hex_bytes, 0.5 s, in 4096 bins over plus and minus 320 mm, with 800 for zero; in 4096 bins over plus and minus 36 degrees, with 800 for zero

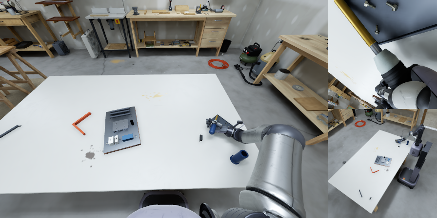R 288 583 412, -64 -39 66, -45 89 10, 0, tips 14 56 98, 18 60 104, 4 32 101, -10 44 101. Base. Head 0 50. Camera 1421, 0 76 65, 100 0 0

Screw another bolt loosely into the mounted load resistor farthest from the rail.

7E881D7FE60B7AD7E1FFF800800800800800800800800800800800800800800800800800
